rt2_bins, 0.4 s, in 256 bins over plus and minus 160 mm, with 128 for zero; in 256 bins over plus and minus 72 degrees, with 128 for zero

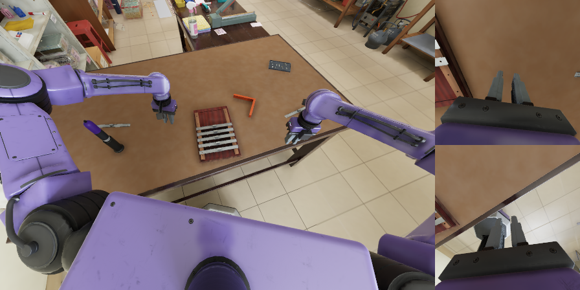R 480 -231 112, 0 1 -100, 15 -99 0, 19. L 515 332 68, -3 9 -100, -6 99 10, 22. Base. Camera 114 12 645, 47 9 -88, 19 -98 0

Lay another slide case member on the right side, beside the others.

0 128 128 128 128 128 128 204 116 197 127 126 123 180 196 128 128 128
